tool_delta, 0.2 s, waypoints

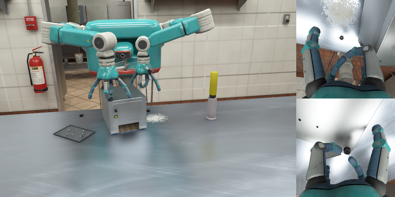R -159 304 894, 1 100 0, -5 0 -100, 25, tips 0 -20 111, 79 0 120, 0 19 111, -79 0 120. L -26 340 1125, 0 100 0, -41 0 -91, 4, tips 0 11 108, 77 0 121, 0 -7 108, -78 0 121. Base. Camera 1229, -1 33 94, 100 2 0

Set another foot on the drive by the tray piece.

R502502506500500501503t500500500i513500492m500502500r487500492 L503497519500500500507t500501503i516500491m500495503r485500491
